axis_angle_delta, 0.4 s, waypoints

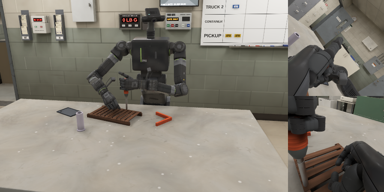R 551 -127 52, -5 57 -82, 91 37 20, 6, tips 17 32 106, 18 62 108, 6 43 74, -10 40 66, -21 39 60. L 462 -149 225, -42 -90 8, -90 41 -11, 0, tips 68 -94 80, 21 -39 70, 5 -32 60, -11 -31 60, -28 -41 71. Base. Camera 1976 270 618, -94 -16 -31, -16 99 -1

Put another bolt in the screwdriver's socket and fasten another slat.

right position: 0.0 0.0 0.0; gripper: 0.6; thumb: 0.0 0.0 0.0; index: -0.1 0.0 0.0; middle: 0.0 0.0 -0.1; ring: 0.0 0.0 0.0; little: 0.0 0.0 0.0
left position: 0.0 0.0 -0.2; rotation: 0.96 0.12 0.24 0.2; thumb: -0.3 -0.1 0.0; index: 0.1 -0.1 -0.2; middle: 0.0 -0.2 0.0; ring: 0.0 -0.2 0.0; little: 0.0 -0.1 -0.2
base: 0.0 0.0 0.0
